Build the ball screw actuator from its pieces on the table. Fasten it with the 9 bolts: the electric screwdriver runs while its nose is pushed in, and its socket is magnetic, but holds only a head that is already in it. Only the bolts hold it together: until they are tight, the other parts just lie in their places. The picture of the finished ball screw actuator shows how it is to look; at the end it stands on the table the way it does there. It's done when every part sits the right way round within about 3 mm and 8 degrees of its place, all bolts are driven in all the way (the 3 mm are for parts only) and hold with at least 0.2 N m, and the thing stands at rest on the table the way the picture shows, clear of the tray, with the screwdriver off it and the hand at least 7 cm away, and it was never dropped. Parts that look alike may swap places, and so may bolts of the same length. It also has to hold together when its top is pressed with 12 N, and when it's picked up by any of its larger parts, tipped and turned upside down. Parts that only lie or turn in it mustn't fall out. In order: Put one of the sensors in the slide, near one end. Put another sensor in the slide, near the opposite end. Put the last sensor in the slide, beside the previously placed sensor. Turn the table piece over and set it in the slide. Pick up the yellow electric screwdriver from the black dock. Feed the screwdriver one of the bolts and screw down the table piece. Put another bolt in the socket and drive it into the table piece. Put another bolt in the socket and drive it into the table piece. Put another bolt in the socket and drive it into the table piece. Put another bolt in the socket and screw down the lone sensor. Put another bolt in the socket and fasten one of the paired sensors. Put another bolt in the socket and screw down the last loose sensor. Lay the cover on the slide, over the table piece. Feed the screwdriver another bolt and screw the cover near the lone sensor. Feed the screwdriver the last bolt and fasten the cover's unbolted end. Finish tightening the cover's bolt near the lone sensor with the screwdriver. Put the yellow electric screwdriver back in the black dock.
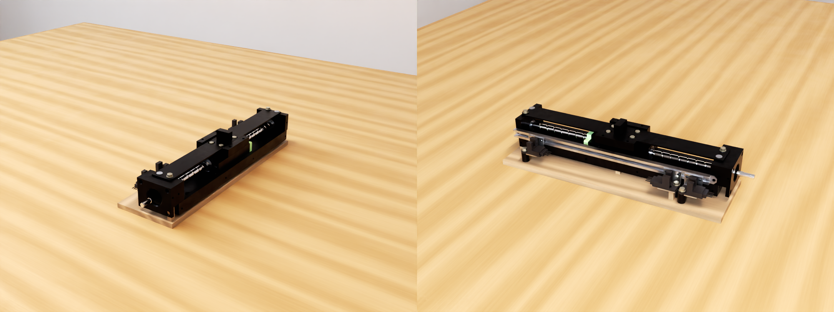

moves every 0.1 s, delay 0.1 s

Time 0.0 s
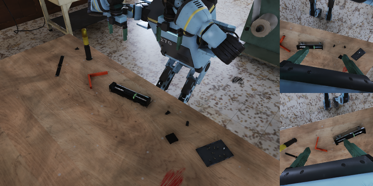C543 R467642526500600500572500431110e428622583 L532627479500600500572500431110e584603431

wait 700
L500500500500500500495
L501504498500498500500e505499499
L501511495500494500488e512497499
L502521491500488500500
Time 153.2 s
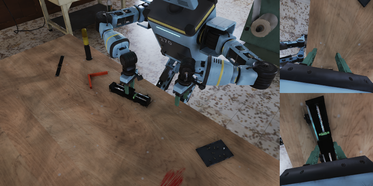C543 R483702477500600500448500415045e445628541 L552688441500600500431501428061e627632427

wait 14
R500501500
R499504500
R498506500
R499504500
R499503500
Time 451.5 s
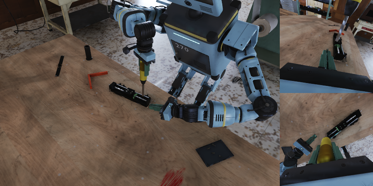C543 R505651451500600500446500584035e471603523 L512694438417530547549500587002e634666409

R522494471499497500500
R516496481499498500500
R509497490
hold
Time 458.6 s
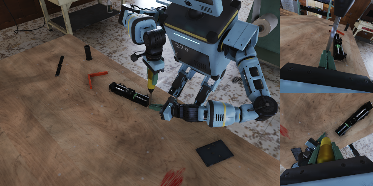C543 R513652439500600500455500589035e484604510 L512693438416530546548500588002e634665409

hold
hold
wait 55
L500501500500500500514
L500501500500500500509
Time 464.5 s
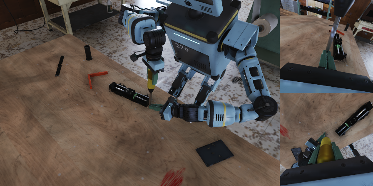C543 R513652439500600499455501589035e484604510 L512693438416530546548500588002e634665409

hold
hold
L503500499
L510502495499500499500
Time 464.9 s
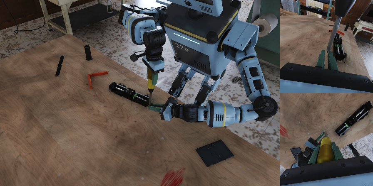C543 R513652439500600500455500589035e484605510 L512694438416530546548500588011e634665409

R500498502 L518504490498501496500
R501496506 L528505484495502490500
R501495514 L535506480491502484500
R500498527 L540508478488502481500
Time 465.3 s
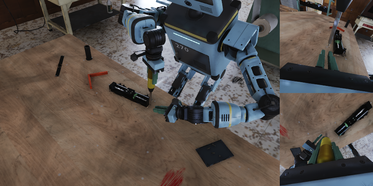C543 R513651440500600500454500589035e483604511 L520695434420538546549499587011e640661408

R499502537 L543509476488502479500
R499505542500501500500e476494529 L545509476488503479500e517472498
R500506543 L546509475487503479500
R501507544 L545509475487503479500
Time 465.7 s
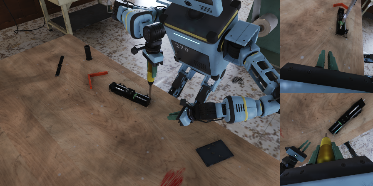C543 R513652454500600499455501589035e474602521 L538699423437567539552500585011e649647407

R501508541 L544509473487503479500
R500514529 L545510472486503478500
R499519516 L546509471486502479500
R500520507 L546507472486502479500e507490502
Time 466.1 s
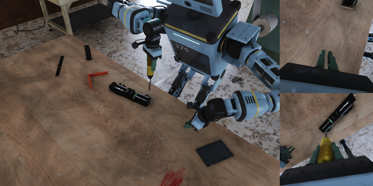C543 R513657471500600499455501589035e466603532 L558703412463590524555500583011e654641408

R501517502 L546505473486503479500
R500514501 L545503473486503479500
R500511502 L543505474486503480503
R500505501 L537508478488502484500
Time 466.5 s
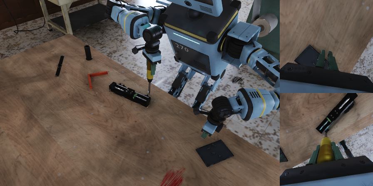C543 R513666473500600500455500589035e464606533 L579705399493600505558500581011e658638409

L528512484492502488496
L514514492496501494500
L503513497
hold
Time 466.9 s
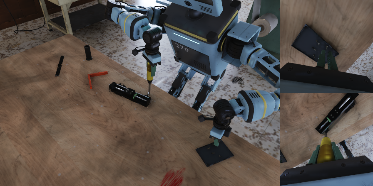C543 R513667473500600500455500589035e463607533 L591710392511599492560500580010e659639410

L500502501
hold
hold
L500500500
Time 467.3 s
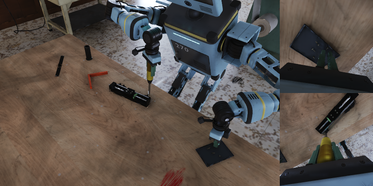C543 R513667473500600500455500589035e463607533 L591711392511599492560500580010e659639410

hold
hold
hold
hold
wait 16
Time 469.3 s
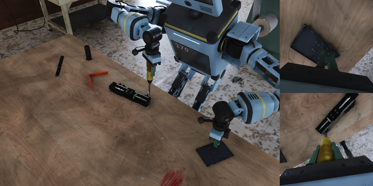C543 R513667473500600500455500589035e463607533 L591711392511599492560500580010e659639410

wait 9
R500500500
R500501499
R499502498
R499503499
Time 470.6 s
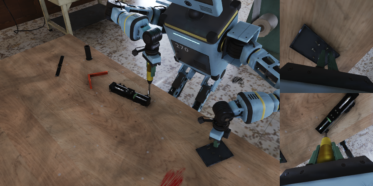C543 R513668473500600500455500589035e463607532 L591711392511599492560500580010e659639410

R499503500
R500501500
R500500499
R499499499
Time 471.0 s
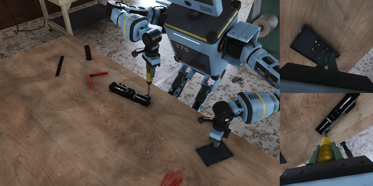C543 R512669473500600500455500589035e463608532 L591711392511599492560500580010e659639410

hold
R501499500
hold
R501499502
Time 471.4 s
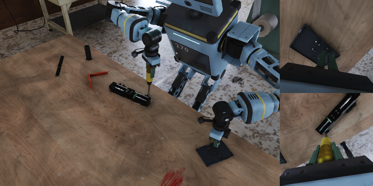C543 R512669473500600500455500589035e463608532 L591711392511599492560500580010e659639410

hold
R499498500
R499498499
R499498498
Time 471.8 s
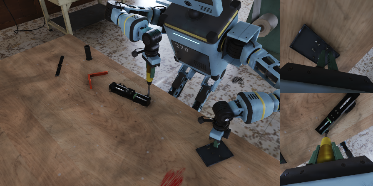C543 R512669473500600500455500589035e463608532 L591711392511599492560500580010e659639410

R500499499
R502499500
R502499501
R500498502
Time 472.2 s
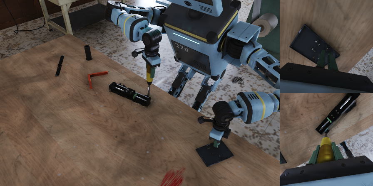C543 R512669473500600500455500589035e463608532 L591711392511599492560500580010e659639410

R498498502
R497498500
R499499499
R502499499
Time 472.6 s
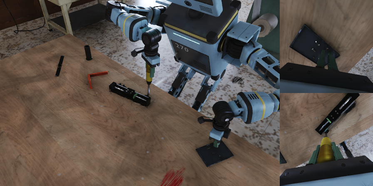C543 R512669473500600500455500589035e463608533 L591711392511599492560500580010e659639410

hold
hold
R500499501
R500500500
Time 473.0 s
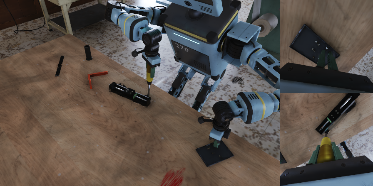C543 R512669473500600500455500589035e463608532 L591711392511599492560500580010e659639410

R500501500
R499500501
hold
R500499500
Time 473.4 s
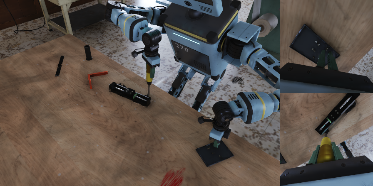C543 R512669473500600500455500589035e463609532 L591711392511599492560500580010e659639410

hold
R500500499
R500501500
hold
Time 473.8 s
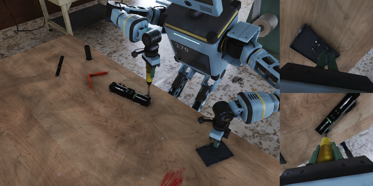C543 R512670473500600500455500589035e463609532 L591711392511599492560500580010e659639410

R500500500
R500500499
R500500499
hold
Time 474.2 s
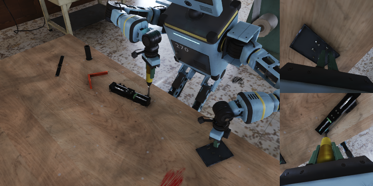C543 R512670473500600500455500589035e463609532 L591711392511599492560500580010e659639410

R500500500
R500500501
hold
R499499501
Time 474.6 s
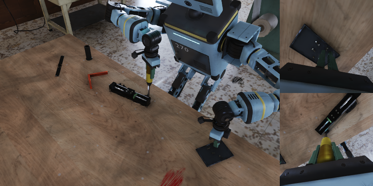C543 R512671473500600500455500589035e463609532 L591711392511599492560500580010e659639410

R500500501500500501500
hold
R500500499
R500500498
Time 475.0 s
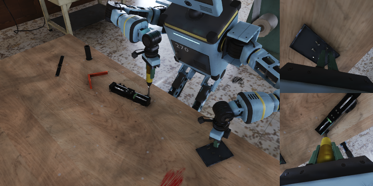C543 R512671473500600499455501589035e463609532 L591711392511599492560500580010e659639410

R500501498
hold
R499502500
hold
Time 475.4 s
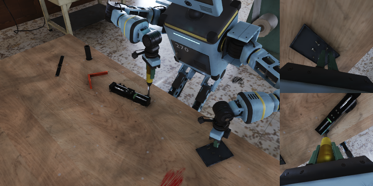C543 R512671473500600501455500589035e463609531 L591711392511599492560500580010e659639410

R500502500
hold
hold
hold
hold
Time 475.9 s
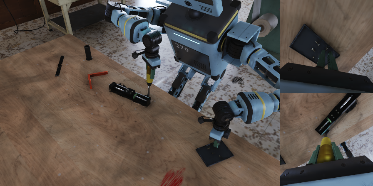C543 R512671473500600500455500589035e463609532 L591711392511599492560500580010e659639410

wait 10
L500500500500500499500
R499502500 L499502499
R499503500 L499505499
R499504500 L500506499
R499505500 L500505499
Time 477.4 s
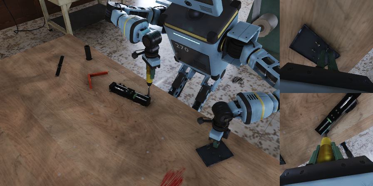C543 R512671473500600500455500589035e463610532 L590712392512599492560499580010e658640409

L500504499
L499504500
L499503500
hold
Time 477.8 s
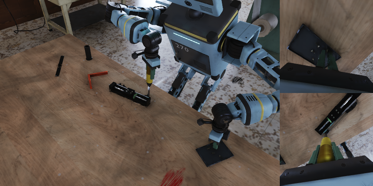C543 R512672473500600500455500589035e463610532 L591714392512599492560499580009e658640409

L500503500500501500490
R498503500
hold
hold
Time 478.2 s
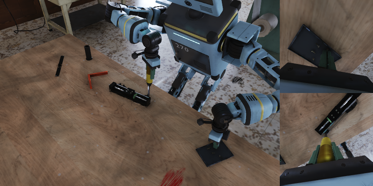C543 R512672473500600500455500589035e463610532 L590714392511599491560500580002e658640409

hold
hold
hold
hold
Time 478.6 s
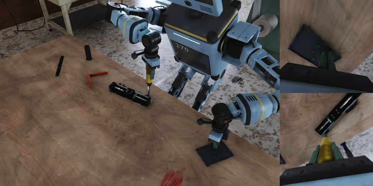C543 R512672473501600500455501589035e463610532 L590714392511599491560500580002e658640409

hold
hold
hold
hold
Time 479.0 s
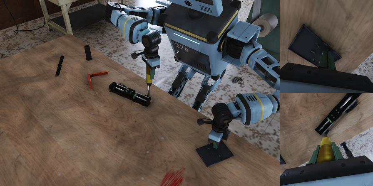C543 R512672473501600500455501589035e463610532 L590714392511599491560500580002e658640409

hold
hold
hold
hold
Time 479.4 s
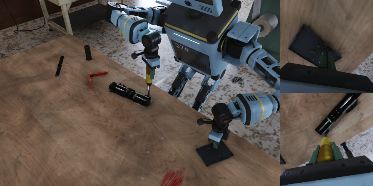C543 R512672473501600500455501589035e463610532 L590714392511599491560500580002e658640409

hold
hold
hold
hold
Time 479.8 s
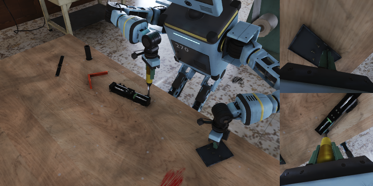C543 R512672473501600500455501589035e463610532 L590714392511599491560500580002e658640409

hold
R499503500 L500499501e499496499
R500504500 L498491502
R500504500 L491483505501499502500
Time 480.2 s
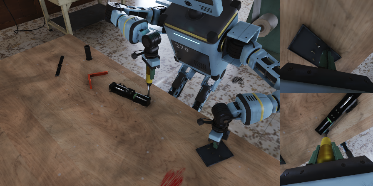C543 R512672473501600500455500589035e463610532 L591714392511599492560500580002e658639409

L479482513504498505500
R499504500 L467483519506498508500
L460484523507498510500
L458486525508498511500
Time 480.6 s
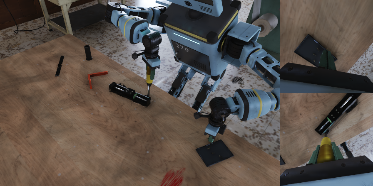C543 R512672473500600500455500589035e463610532 L582706397505600497559500581002e655638408

L458486526510498513500e485498495
L456486526511498515500
L455488525512498518500
L454491525513498520500
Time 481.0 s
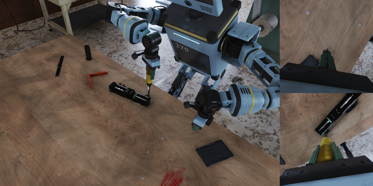C543 R512672473500600500455500589035e463610532 L563700408485598510556500583002e648638405

L453491525514497522500
R500503500 L453492526515497524500e494512500
R500504500 L452492526516498525500
L452494525515498525500
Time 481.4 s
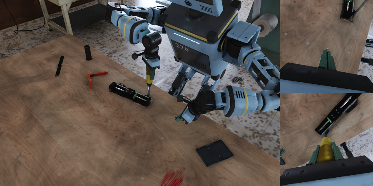C543 R512672473500600500455500589035e463610532 L542696420455584529553500585002e644643405

L452497525515497526500
L455498525515497526500
L461499523513497523500
R499504501 L469500519510498519500e487534509
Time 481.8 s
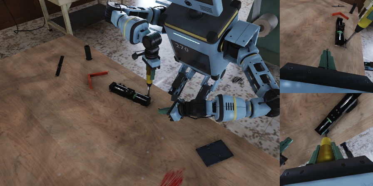C543 R512673473500600500455500589035e463610532 L522694431427553543551499586002e638655406

L479501513507498514500
R499503500 L488501507504499508500
L496501503502499504500
hold
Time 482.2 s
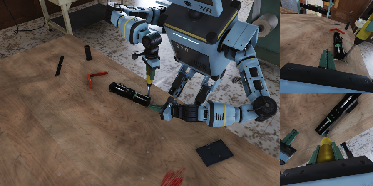C543 R512673473500600500455500589035e463611532 L512694438417531546549500587002e634667410

L500500499500500500500
L500500500
R499505500500501500500
R499504500
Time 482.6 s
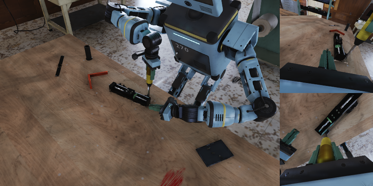C543 R512673473500600500454500589035e463611532 L511694438416530546548500588002e634668410

Re501498500
hold
hold
hold
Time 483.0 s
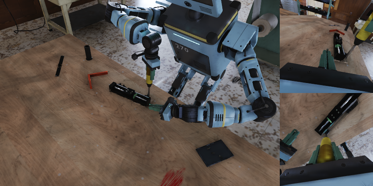C543 R512673473500600500455500589035e463610532 L512694438417530546548500588002e634668410

hold
hold
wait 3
R500502501
R499500501
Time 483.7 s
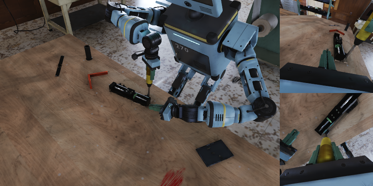C543 R512673473500600500455500589035e463610532 L512694438417530546548500588002e634668410

R499497501
R499495501
R499491501
R500480501
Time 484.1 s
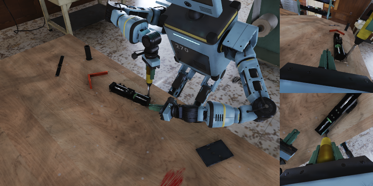C543 R512672473501600500455501589035e463610532 L511694438417530546548500588002e634668410

R501472500
R501470495 L500500500
R501470489
R502475476500499500500
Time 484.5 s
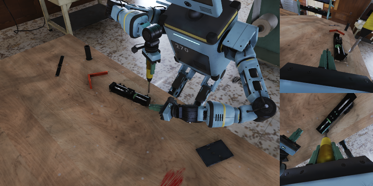C543 R512662472500600500455500590035e464605533 L511694438417530546548500588002e634668410

R503482463500497500500
R503486455500497500500
R502486453500498500500
R501487457499498500500
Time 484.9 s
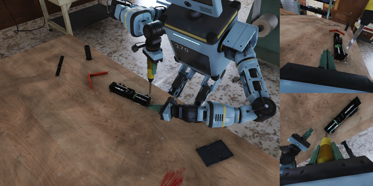C543 R513653458500600501453500588035e472603523 L511694438417530546548500588002e634668410

R501488463499498501500
R501491474499498501500
R501494483
R499497492
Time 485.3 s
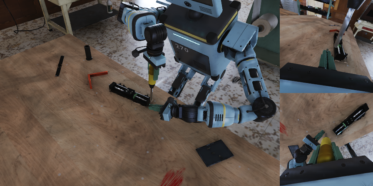C543 R514648442500600500450500587035e483603512 L511694438417530546548500588002e634668410

hold
R500499500
hold
hold
hold
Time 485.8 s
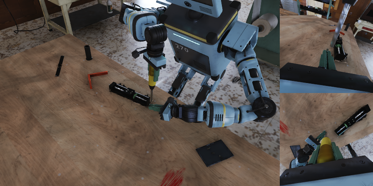C543 R514648440500600500450500586035e485603511 L511694438417530546548500588002e634668410

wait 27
R499501499
R496503497
R495505496
R497505497
R499504499 L500499500
